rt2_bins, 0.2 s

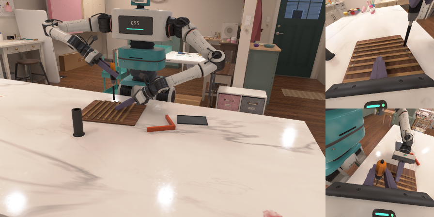R 292 -51 176, -26 74 -62, 94 33 0, 27. L 398 12 31, 13 -84 -53, -99 -15 0, 0. Base. Camera 1454 561 495, -89 -26 -37, -30 95 4

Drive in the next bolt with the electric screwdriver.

0 128 128 127 128 128 128 255 128 128 128 128 128 128 255 128 128 128
